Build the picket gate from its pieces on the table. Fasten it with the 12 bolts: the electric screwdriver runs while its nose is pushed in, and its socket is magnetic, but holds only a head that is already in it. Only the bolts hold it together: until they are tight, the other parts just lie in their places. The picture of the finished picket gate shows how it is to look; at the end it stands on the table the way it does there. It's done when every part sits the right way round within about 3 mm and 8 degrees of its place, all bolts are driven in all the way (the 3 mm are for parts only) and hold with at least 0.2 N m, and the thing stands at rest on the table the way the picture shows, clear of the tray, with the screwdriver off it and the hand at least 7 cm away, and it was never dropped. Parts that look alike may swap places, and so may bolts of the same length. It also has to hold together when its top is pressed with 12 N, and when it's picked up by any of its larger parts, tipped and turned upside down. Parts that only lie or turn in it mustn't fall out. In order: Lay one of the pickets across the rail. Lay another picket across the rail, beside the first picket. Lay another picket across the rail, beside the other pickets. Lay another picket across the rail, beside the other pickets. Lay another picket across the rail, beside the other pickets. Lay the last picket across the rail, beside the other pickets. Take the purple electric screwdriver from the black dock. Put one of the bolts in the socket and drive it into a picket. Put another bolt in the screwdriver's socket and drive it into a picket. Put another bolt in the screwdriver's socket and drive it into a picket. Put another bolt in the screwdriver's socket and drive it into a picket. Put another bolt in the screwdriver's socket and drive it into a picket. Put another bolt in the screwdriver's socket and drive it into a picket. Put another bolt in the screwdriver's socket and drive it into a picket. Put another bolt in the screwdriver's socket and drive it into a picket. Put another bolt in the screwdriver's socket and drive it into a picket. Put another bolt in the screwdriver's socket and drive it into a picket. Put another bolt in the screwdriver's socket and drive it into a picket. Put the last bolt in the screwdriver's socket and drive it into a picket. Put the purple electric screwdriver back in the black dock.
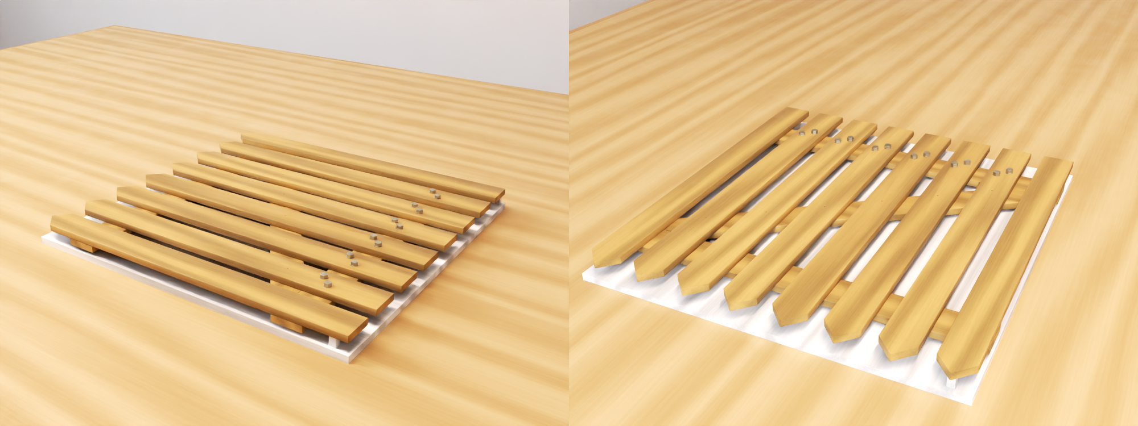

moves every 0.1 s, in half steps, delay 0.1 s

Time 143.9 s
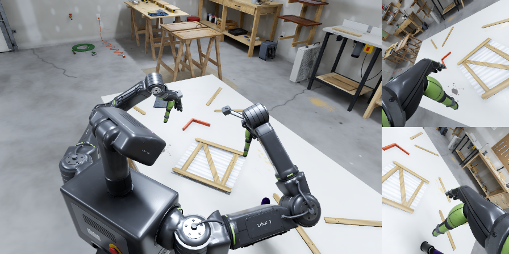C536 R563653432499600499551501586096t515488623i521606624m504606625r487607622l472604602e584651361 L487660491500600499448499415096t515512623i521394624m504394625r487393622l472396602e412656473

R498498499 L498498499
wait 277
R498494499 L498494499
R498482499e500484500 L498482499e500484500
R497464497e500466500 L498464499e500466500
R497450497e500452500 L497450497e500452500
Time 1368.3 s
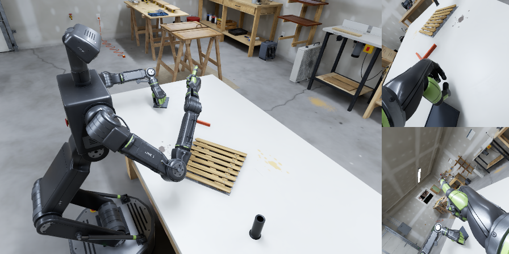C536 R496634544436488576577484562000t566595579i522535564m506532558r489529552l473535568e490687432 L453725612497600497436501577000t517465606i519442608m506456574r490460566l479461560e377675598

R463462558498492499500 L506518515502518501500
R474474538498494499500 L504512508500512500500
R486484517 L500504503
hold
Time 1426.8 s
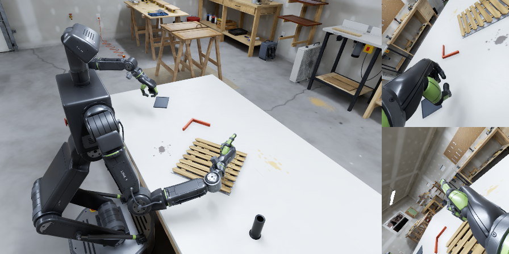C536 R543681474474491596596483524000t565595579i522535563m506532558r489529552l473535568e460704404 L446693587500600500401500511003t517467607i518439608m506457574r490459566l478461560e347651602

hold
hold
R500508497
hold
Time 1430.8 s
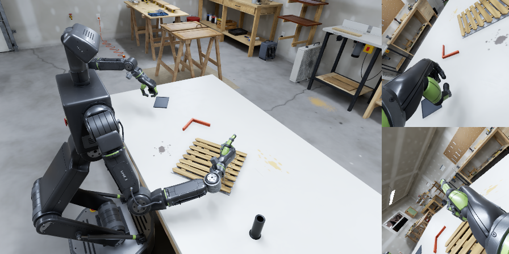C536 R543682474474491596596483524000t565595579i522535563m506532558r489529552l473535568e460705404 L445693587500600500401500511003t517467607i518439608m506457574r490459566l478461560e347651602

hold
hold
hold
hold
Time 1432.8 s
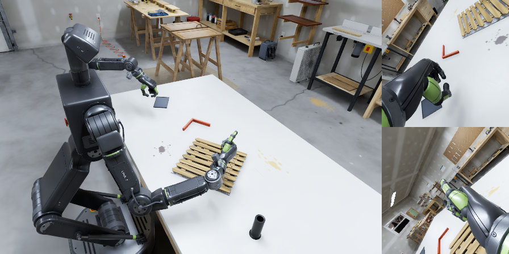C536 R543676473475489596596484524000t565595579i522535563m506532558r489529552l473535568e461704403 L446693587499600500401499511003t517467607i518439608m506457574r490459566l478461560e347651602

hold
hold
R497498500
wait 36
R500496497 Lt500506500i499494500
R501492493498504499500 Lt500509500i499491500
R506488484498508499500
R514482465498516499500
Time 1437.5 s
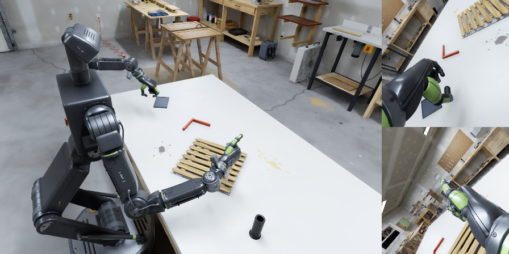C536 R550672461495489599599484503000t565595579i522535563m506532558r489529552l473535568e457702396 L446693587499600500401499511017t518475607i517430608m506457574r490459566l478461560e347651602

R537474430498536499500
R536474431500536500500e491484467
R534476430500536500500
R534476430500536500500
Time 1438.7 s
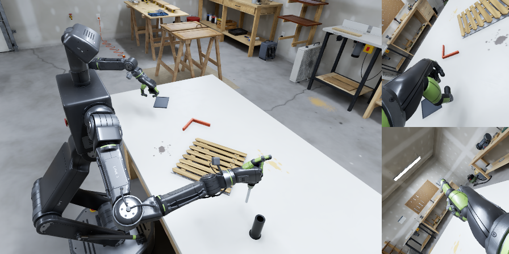C536 R575658421563488577575484436000t565595579i522535563m506532558r489529552l473535568e461665366 L446693587499600500401499511017t518475607i517430608m506457574r490459566l478461560e347651602

R539476434499536502500
R538478435499536502500
R534480443500534500500
R526486456498526499500
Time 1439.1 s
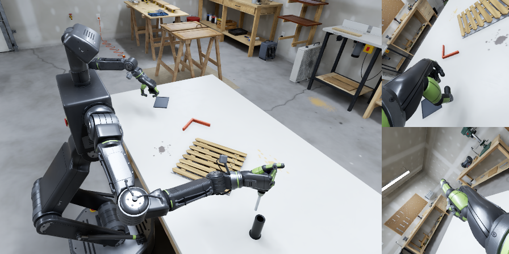C536 R583655408579489561559484421000t565595579i522535563m506532558r489529552l473535568e465659366 L446693587499600500401499511017t518475607i517430608m506457574r490459566l478461560e347651602

R516488471499518502500
hold
R498494499
hold
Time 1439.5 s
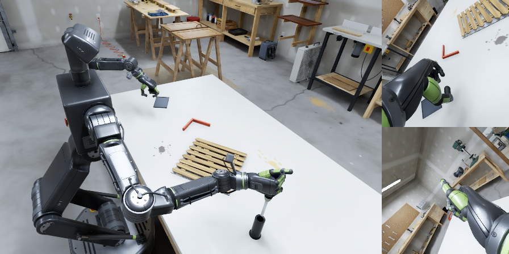C536 R588653400586489549547484413000t565595579i522535563m506532558r489529552l473535568e468659367 L446693587499600500401499511017t518475607i517430608m506457574r490459566l478461560e347651602

hold
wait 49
R497502500
R499510502
R499524502
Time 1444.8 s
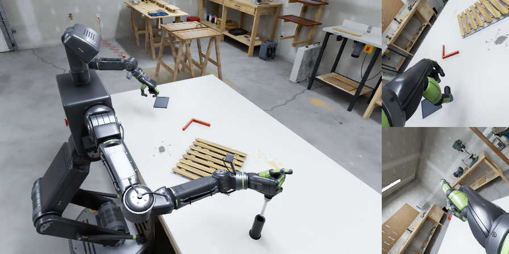C536 R588654400586489549548484414000t565595579i522535563m506532558r489529552l473535568e468659367 L446693587499600500401499511017t518475607i517430608m506457574r490459566l478461560e347651602

R497536500
R496548502
R497552503
R499554502
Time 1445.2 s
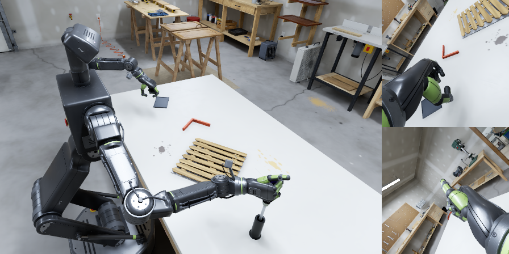C536 R588662401586489549548484414000t565595579i522535563m506532558r489529552l473535568e467666370 L446693587499600500401499511017t518475607i517430608m506457574r490459566l478461560e347651602

R497554500
R497552500
R497550500
R497538500e500520513
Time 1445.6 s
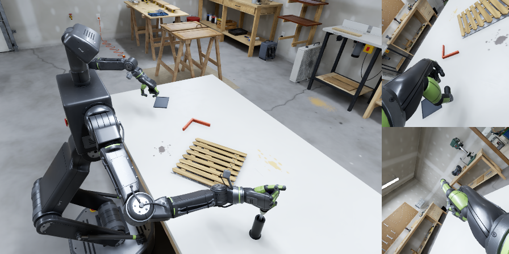C536 R588675401586489549548484413000t565595579i522535563m506532558r489529552l473535568e466676375 L446693587499600500401499511017t518475607i517430608m506457574r490459566l478461560e347651602

R497524500
R497508500
R499502502
hold
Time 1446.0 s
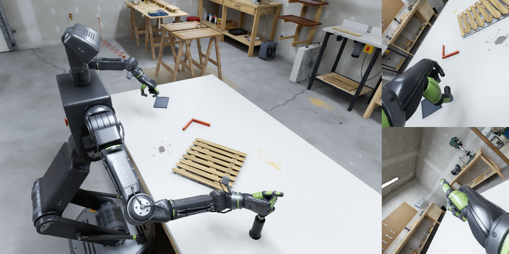C536 R588680401586489549548484414000t565595579i522535563m506532558r489529552l473535568e466678376 L446693587499600500401499511017t518475607i517430608m506457574r490459566l478461560e347651602

hold
R497496500
hold
R498500499
R498504499
R497508500
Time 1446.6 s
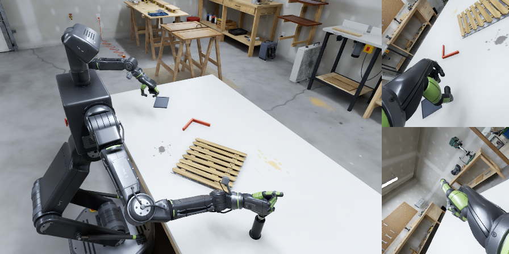C536 R588681401586489549547484413000t565595579i522535563m506532558r489529552l473535568e466678376 L446693587499600500401499511017t518475607i517430608m506457574r490459566l478461560e347651602

R497506500
R497506500
R497506500
R497508500
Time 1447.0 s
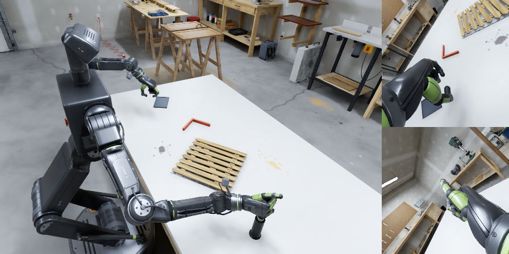C536 R588683401586489549548484413000t565595579i522535563m506532558r489529552l473535568e466680377 L446693587499600500401499511017t518475607i517430608m506457574r490459566l478461560e347651602

R498508499
R498506499
R497496500
hold
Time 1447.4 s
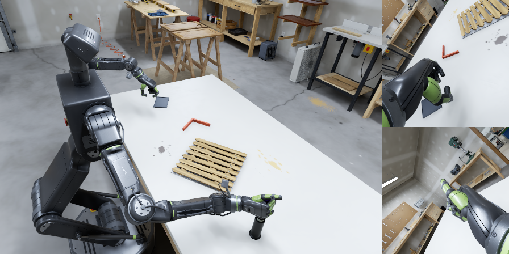C536 R588685401586489549547484413000t565595579i522535563m506532558r489529552l473535568e466680377 L445693587500600500401500511017t518475607i517430608m506457574r490459566l478461560e347651602

hold
hold
hold
hold
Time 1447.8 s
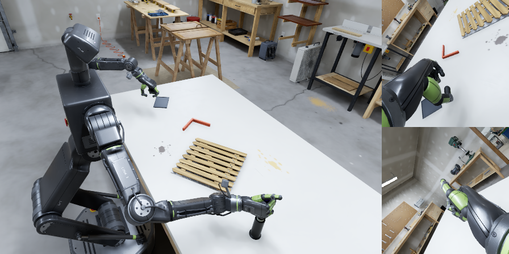C536 R588684401586489549547484413000t565595579i522535563m506532558r489529552l473535568e466680377 L446693587499600500401499511017t518475607i517430608m506457574r490459566l478461560e347651602

Ri500501496m500502495l500500497
R498498499500500500500i500502502m500502503r500501504l499502501
Ri500511523m499510527r500508528l498512512
Ri501535539m499533547r499529546l496528522
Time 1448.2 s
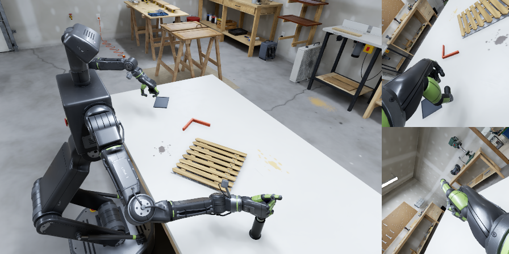C536 R588685400586489549547484413000t565595579i522537571m505533566r489529561l473538572e466680377 L446693587499600500401499511017t518475607i517430608m506457574r490459566l478461560e347651602

Ri501539533m500550545r498544544l495530519
Ri501531517m500542525r498539525l497518509
Ri501514505m500523508r499520508l500508502
Ri501507501m500507501r499510502l500504501
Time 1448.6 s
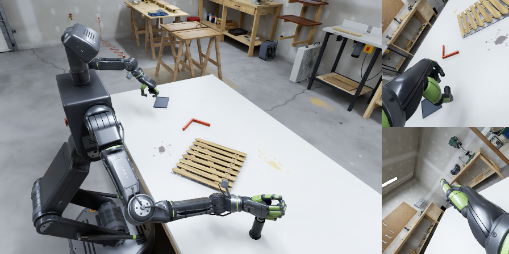C536 R588684400586489549547484413000t565595579i523575604m505580610r487572605l468565590e466680377 L446693587499600500401499511017t518475607i517430608m506457574r490459566l478461560e347651602

hold
Rm500501500
Ri500501500
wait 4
R494496498
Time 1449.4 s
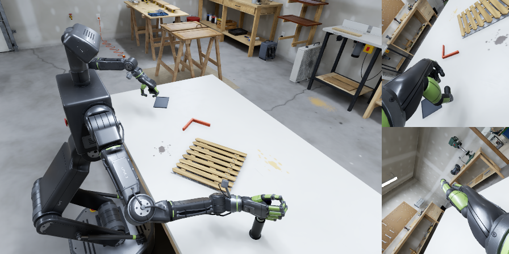C536 R588685400586489549548484413000t565595579i523580605m505584611r486578606l468569591e466680377 L446693587499600500401499511017t518475607i517430608m506457574r490459566l478461560e347651602

R489496494
R487496487
R487496479
R487496471
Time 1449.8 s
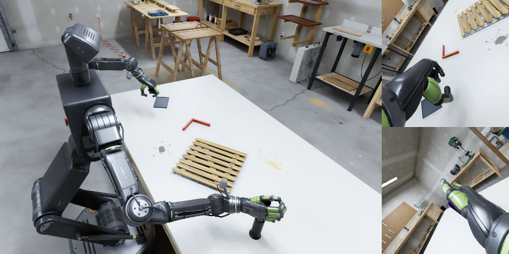C536 R586684398586489549547484413000t565595579i523580605m505584611r486578606l468569591e464679376 L446693587499600500401499511017t518475607i517430608m506457574r490459566l478461560e347651602

R492496465
R490496458
R485496452
R478498445
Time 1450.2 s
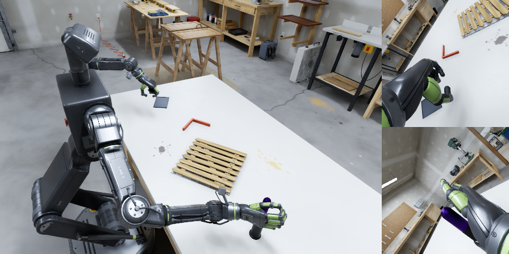C536 R584684390586489549548484414000t565595579i523580605m505584611r486578606l468569591e462676372 L446693587499600500401499511017t518475607i517430608m506457574r490459566l478461560e347651602

R473496439
R466496431e477458468
R464496424
R468496432
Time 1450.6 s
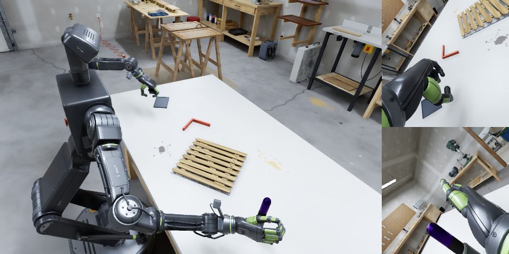C536 R578684376586489549548484414000t565595579i523580605m505584611r486578606l468569591e458669366 L446693587499600500401500511017t518475607i517430608m506457574r490459566l478461560e347651602

R475496448
R486496470
hold
hold
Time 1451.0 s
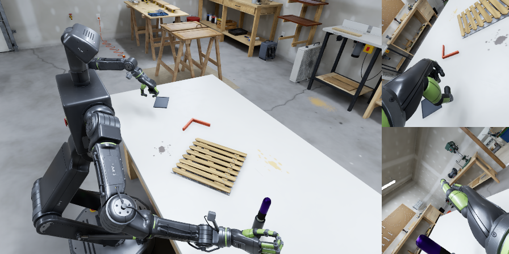C536 R574683366586489550548484414000t565595579i523580605m505584611r486578606l468569591e454664362 L446693587499600500401500511017t518475607i517430608m506457574r490459566l478461560e347651602

hold
hold
hold
hold
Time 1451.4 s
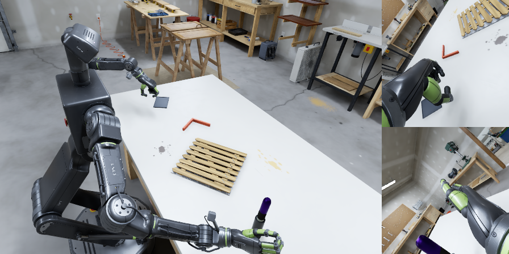C536 R574683366586489549548484413000t565595579i523580605m505584611r486578606l468569591e454664362 L446693587499600500401499511017t518475607i517430608m506457574r490459566l478461560e347651602

hold
hold
hold
hold
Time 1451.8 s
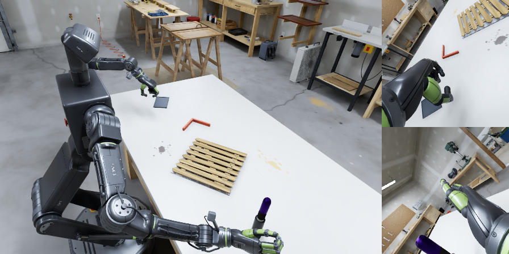C536 R574684366586489549547484413000t565595579i523580605m505584611r486578606l468569591e454664362 L446693587499600500401499511017t518475607i517430608m506457574r490459566l478461560e347651602

done
